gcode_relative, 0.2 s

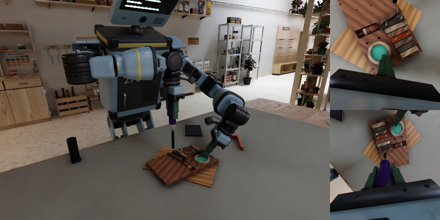R 447 -39 220, 0 1 -100, 100 -8 0, 34. L 533 73 44, -34 -41 -84, -76 64 0, 0. Base. Camera 1022 -445 472, -80 51 -31, 55 83 -3

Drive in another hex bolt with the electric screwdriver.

T1 G91 G1 X0.0 Y0.0 Z0.0 A0.0 B0.0 C0.0 S20.2
T2 G91 G1 X0.0 Y0.0 Z0.0 A0.0 B0.0 C0.0 S0.2
